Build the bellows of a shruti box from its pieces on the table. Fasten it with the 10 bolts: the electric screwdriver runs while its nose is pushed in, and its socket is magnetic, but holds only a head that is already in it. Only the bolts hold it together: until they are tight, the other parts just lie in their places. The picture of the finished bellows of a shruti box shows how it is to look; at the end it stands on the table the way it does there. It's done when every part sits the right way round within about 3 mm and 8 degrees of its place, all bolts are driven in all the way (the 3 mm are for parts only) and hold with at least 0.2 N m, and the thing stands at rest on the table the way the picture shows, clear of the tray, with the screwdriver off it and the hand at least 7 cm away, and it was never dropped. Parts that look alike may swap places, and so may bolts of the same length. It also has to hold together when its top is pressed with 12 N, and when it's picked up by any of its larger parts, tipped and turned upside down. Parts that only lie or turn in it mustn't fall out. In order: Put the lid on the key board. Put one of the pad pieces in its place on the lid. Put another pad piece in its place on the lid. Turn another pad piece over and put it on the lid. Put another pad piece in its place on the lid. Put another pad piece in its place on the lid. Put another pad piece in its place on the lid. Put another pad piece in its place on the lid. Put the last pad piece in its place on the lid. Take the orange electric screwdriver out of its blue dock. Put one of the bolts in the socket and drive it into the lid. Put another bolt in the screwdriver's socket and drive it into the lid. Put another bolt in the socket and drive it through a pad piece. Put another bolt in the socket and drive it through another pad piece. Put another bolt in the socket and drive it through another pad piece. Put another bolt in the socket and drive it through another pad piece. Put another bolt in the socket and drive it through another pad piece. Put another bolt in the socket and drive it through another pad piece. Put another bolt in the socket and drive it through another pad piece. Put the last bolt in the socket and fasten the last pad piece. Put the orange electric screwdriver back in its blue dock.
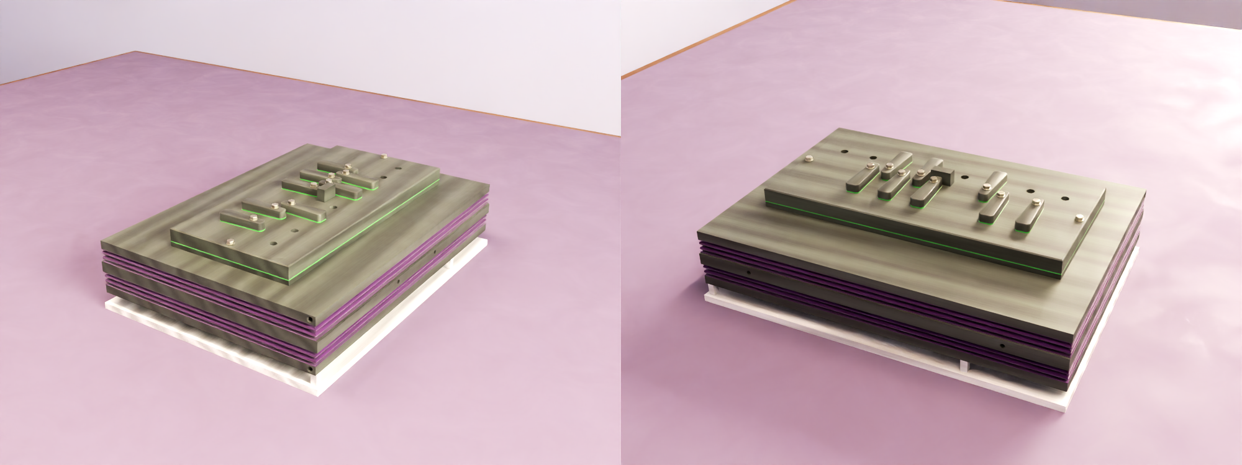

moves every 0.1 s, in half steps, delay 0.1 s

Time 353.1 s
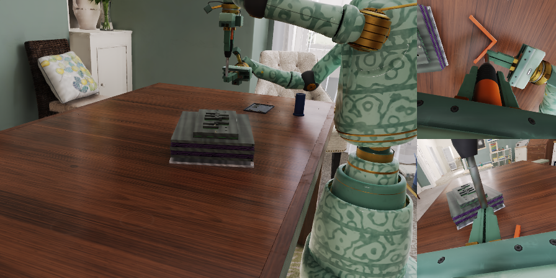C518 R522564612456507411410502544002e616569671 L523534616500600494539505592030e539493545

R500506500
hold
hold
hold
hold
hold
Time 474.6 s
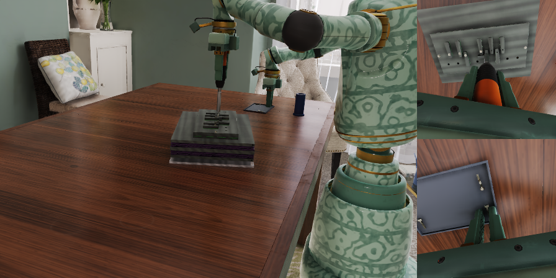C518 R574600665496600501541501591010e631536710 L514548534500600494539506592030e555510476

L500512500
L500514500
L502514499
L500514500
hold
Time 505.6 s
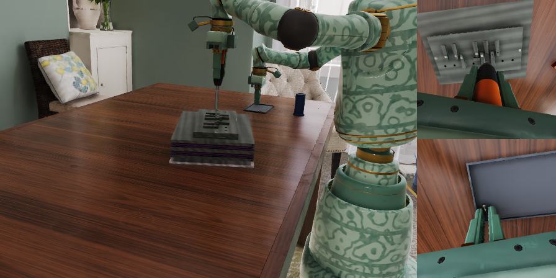C518 R559599674504600499468500405009e627550701 L512547537499600494539506592030e553509479

hold
L501496502
hold
L499500503
L498502501
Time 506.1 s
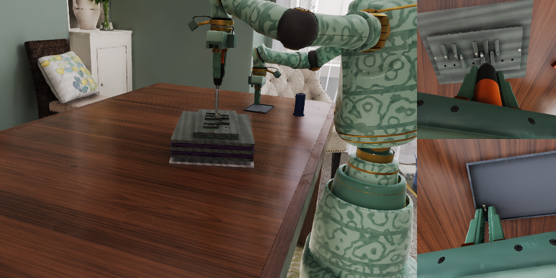C518 R559599674504600499468500405009e627550701 L512547538500600494539506592030e553509479

L500504500
hold
L501500502
hold
hold
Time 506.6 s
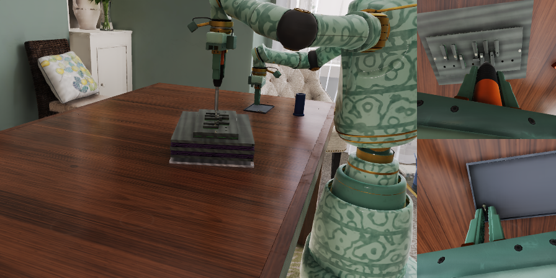C518 R559599674504600499468500405009e627550701 L512548538500600494539506592030e553509479

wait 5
L500500500
L500506500
L502510499
L502510499
L500512500
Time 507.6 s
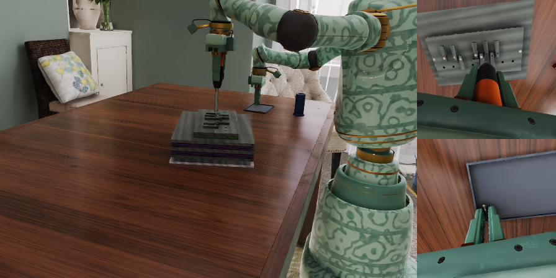C518 R559599674504600499468500405009e627550701 L512549538500600494539506592030e553510479

L501514502
R502506499 L500516500
L500510500
L500506500
hold
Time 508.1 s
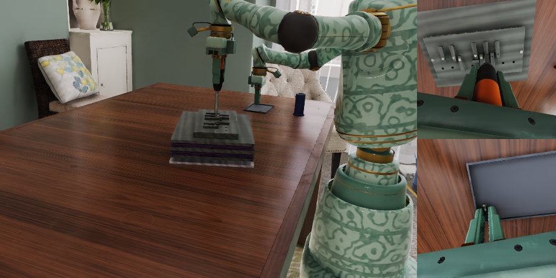C518 R559599674504600499468500405009e627550701 L512551538500600494539506592030e553511479

L500508500
hold
hold
hold
L500508500
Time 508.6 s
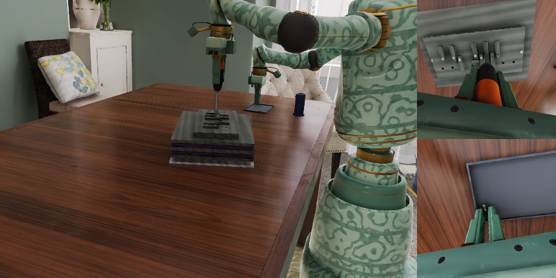C518 R559599674504600499468500405009e627550701 L512551538500600494539506592030e553511479

hold
hold
hold
hold
hold
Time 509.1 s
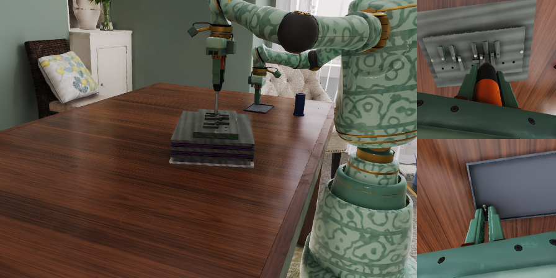C518 R559599674504600499468500405009e627550701 L512551538500600494539506592030e553511479

hold
hold
hold
L500508500e502496499
R502502499
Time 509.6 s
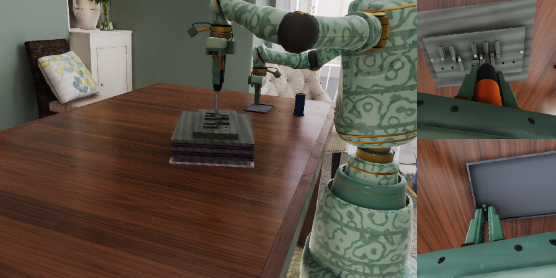C518 R559599674504600499468500405009e627550701 L512551538500600494539506592030e553511479

R504496498
R504494498
R501494497 L500508500
hold
R499500498
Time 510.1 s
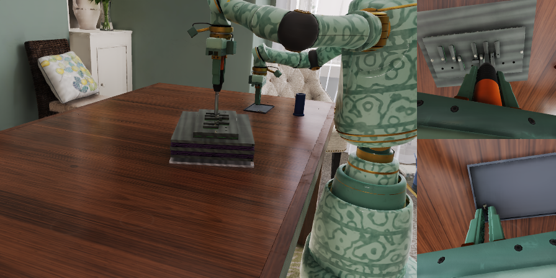C518 R560599674504600498468500405009e627549702 L512551538500600494539506592030e553510479

R497502499
R499504498 L500508500
R500506500
hold
R500504500
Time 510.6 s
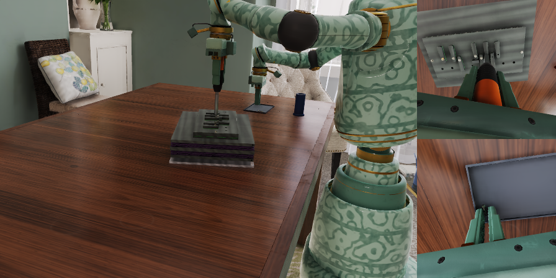C518 R560599674504600498468500405009e627549701 L512552538500600494539506592030e553510479

R500504500 L500508500
R499504498
hold
hold
L500508500
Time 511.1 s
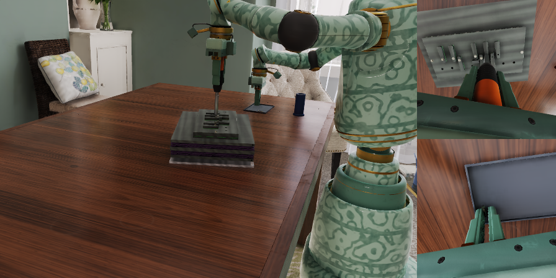C518 R559600674504600498468500405009e627550701 L512552538500600494539506592030e553510479

hold
hold
hold
L500508500
hold
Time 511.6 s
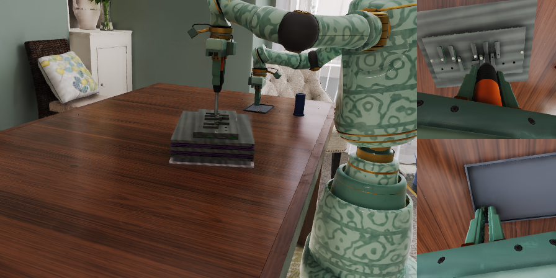C518 R559600674504600498468500405009e627550701 L512552538500600494539506592030e553510479

R500500500
hold
L500508500
hold
hold
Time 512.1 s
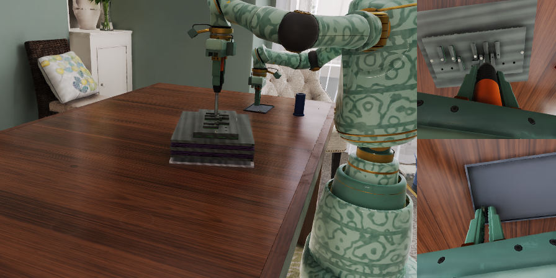C518 R559600674504600498468500405009e627550701 L512552538500600494539506592030e553510478

hold
L500508500
hold
hold
hold
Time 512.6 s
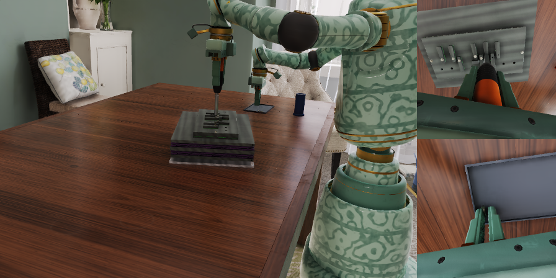C518 R559600674504600498468500405009e627550701 L512552538500600494539506592030e553510478

hold
hold
L500508500
hold
hold
hold
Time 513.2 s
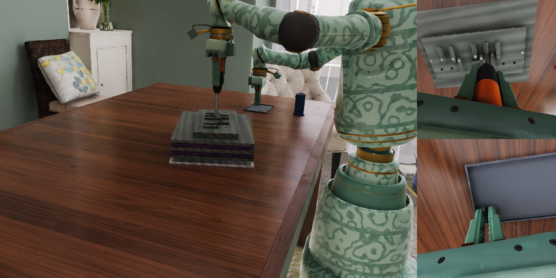C518 R559600674504600498468500405009e627550701 L512552538500600494539506592030e553510478

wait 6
R500500500500500500491
hold
hold
hold
R500498500
R499482498
R496462495498502501500 L500508500
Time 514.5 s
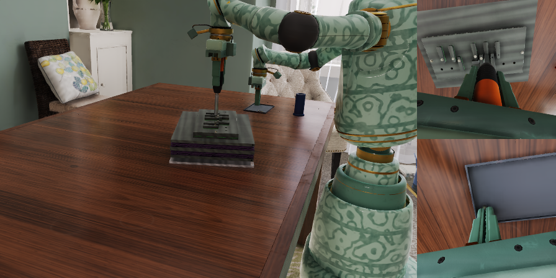C518 R560600674504600498468500405002e627549701 L512552538500600494539506592030e553510478

R483452477486516504500
R471456456474532510500
R461468443464544512500
R459480438458548510500e495526485
R458482436455548507500
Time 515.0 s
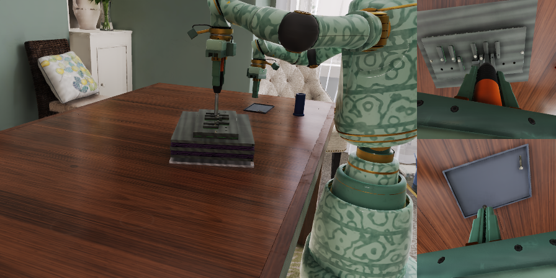C518 R554590666497598482450483415002e625547702 L512552538500600494539506592030e553510478

R459482433453548504500
R459480433452548500500
R457482434448546497500
R458482436447544495500
R459480438447542493500
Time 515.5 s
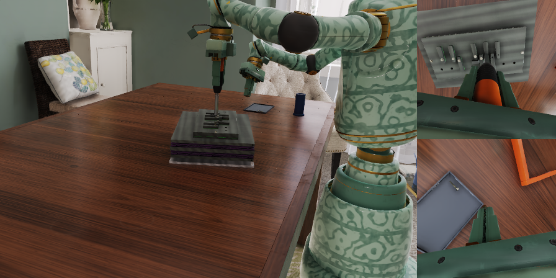C518 R543586647478580445420453463002e624557695 L512552538500600494539506592030e553511478

R460478437445538490500
R461478439443536486500
R461480439442532484500
R461478439442528483500e493538446
R461476439442526478500
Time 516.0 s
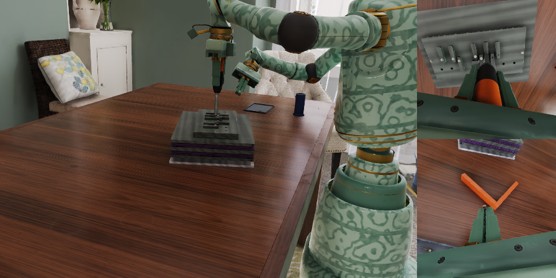C518 R534581631465553423411456510002e623563687 L512552538500600494539506592030e553511478

R464476440441522476500
R467480447444518479500
R472484453452514480500
R476488462463508486500
R481492472474504490500
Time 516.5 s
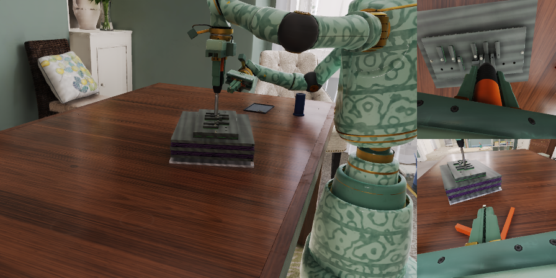C518 R525574615457516411410491542002e619571671 L512552538500600494539506592030e553511478

R487494482481504493500
R492494488489502494500
R495496494492502497500
R496498495495500498500
hold
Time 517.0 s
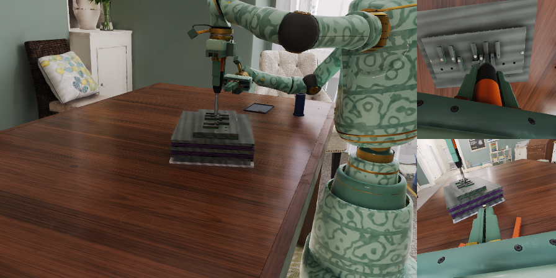C518 R522573611455506411411501545002e618572667 L512552538500600494539506592030e553511478

hold
hold
hold
hold
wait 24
L501498502
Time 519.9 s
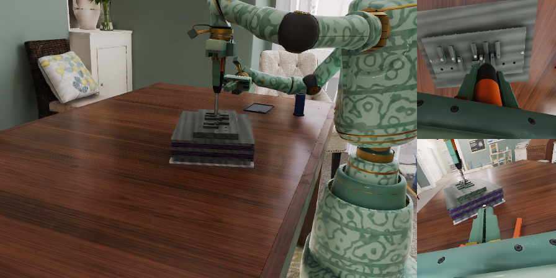C518 R522573611456505411410501545002e618572667 L512552538500600494539506592030e553511478

L501486502
L499474503
L500462504
L503452527
L510454555
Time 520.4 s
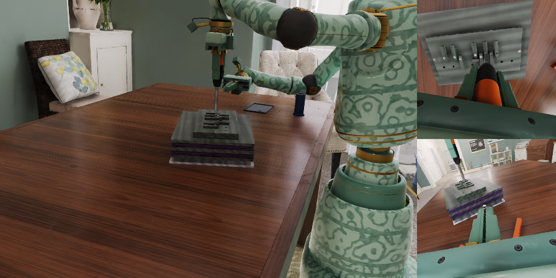C518 R522573610456505411410501544002e618572667 L512547538500600494539506592030e553508479

L515462581
L518472593
L520482598
L519486601
L518488604
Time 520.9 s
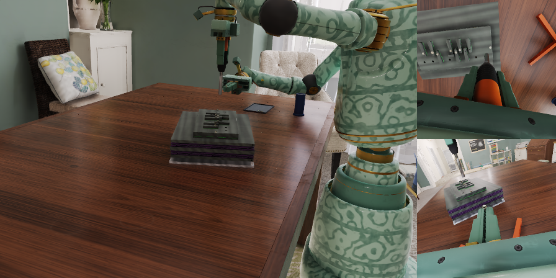C518 R522573611456506411410502545002e618572667 L516539561500600493539506592030e544502493

L517488604
L516486603
L516484603
L516488603e487490592
L516492603
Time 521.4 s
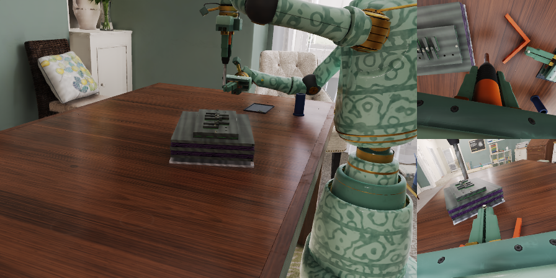C518 R522573611456505411410502545002e618572667 L520536591500600493539506592030e537496521

L516494594
L513494582
L510494566
L507496549
L504496533
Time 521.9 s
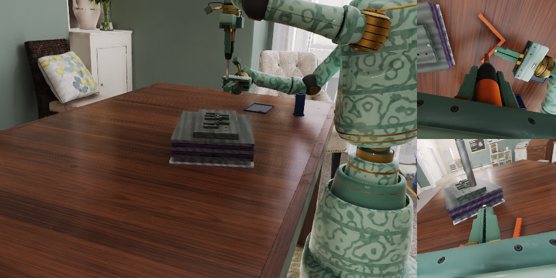C518 R522573611456505411410502545002e618572667 L523535611500600493539506592030e537494540

L502498523
L500498515
L500498511
hold
hold
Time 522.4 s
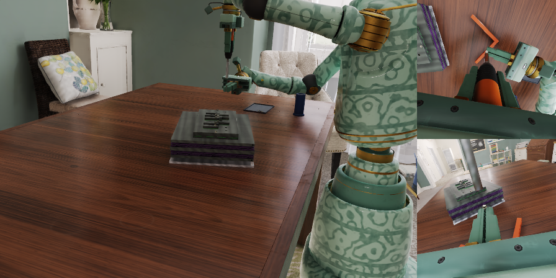C518 R522573611456505411410502545002e618572667 L523535615500600494539506592030e538494543

L502498499
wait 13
R502498499
R500492500
R500484500
R500478500
R502478499
